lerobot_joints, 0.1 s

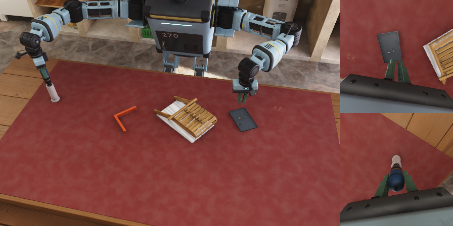R joints 137 72 -112 61 -83 90 -142, 484 -654 196, 0 0 -100, -77 -64 0, 36. L joints 127 71 -103 112 -89 85 -131, 451 381 152, -1 -1 -100, 15 -99 1, 10. Torso joints 398. Base. Camera 1563 300 1241, -65 -17 -74, -22 98 -3
{"right_j1.pos": 136.6, "right_j2.pos": 72.3, "right_j3.pos": -111.5, "right_j4.pos": 61.4, "right_j5.pos": -83.4, "right_j6.pos": 89.9, "right_j7.pos": -141.6, "right_grip.pos": 33, "left_j1.pos": 127.2, "left_j2.pos": 71.4, "left_j3.pos": -103.3, "left_j4.pos": 112.4, "left_j5.pos": -88.8, "left_j6.pos": 85.0, "left_j7.pos": -130.8, "left_grip.pos": 9, "t1.pos": 398.2, "forward.pos": 0.0, "left.pos": 0.0, "turn_left.pos": 0.0}

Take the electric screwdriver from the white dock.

{"right_j1.pos": 143.2, "right_j2.pos": 71.0, "right_j3.pos": -114.6, "right_j4.pos": 59.9, "right_j5.pos": -82.9, "right_j6.pos": 93.8, "right_j7.pos": -142.2, "right_grip.pos": 24, "left_j1.pos": 127.4, "left_j2.pos": 71.5, "left_j3.pos": -103.1, "left_j4.pos": 112.4, "left_j5.pos": -88.8, "left_j6.pos": 85.1, "left_j7.pos": -130.9, "left_grip.pos": 9, "t1.pos": 397.0, "forward.pos": 0.0, "left.pos": 0.0, "turn_left.pos": 0.0}
